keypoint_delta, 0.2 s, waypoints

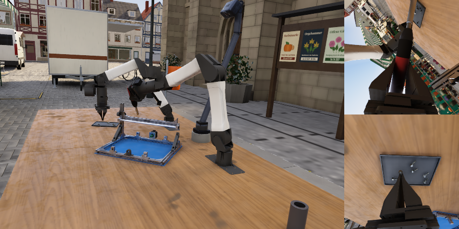R -402 371 1498, 2 100 -1, 97 -2 24, 2. L -197 202 1321, -82 24 52, -28 63 -72, 31. Camera 408, 1 21 98, 100 -5 0

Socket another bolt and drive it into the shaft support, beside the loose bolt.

R505500507507500497498500492 L500500500503494507497507492
